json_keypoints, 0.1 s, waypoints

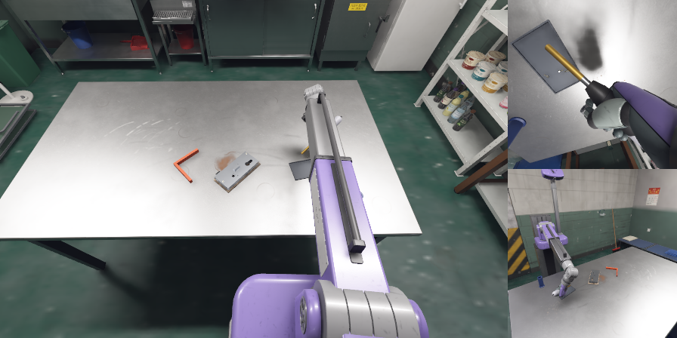R 718 -160 109, -68 -62 -39, 45 6 -89, 0, tips 36 65 102, 19 31 74, 6 29 74, -9 26 69, -20 27 69. Base. Head 1 55. Camera 29 172 894, 57 1 -82, 2 -100 0
{"arm": {"points": [800.2, -85.6, 155.2, 713.9, -160.8, 117.7, 722.9, -159.5, 99.9], "thumb": [36.0, 65.1, 102.1], "index": [19.0, 31.4, 73.6], "middle": [6.0, 28.9, 74.1], "ring": [-8.6, 25.9, 68.6], "little": [-20.2, 27.1, 69.3]}, "base": [0.0, 0.0, 0.000], "head": [0.017, 0.960]}

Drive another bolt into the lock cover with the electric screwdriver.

{"arm": {"points": [794.1, -95.4, 143.3, 711.6, -177.3, 112.1, 719.4, -175.9, 93.8], "thumb": [34.5, 69.5, 99.2], "index": [19.5, 30.4, 64.6], "middle": [6.1, 28.9, 73.9], "ring": [-7.5, 28.9, 51.6], "little": [-18.1, 27.2, 50.4]}, "base": [-0.4, 0.3, 0.000], "head": [0.001, 0.960]}
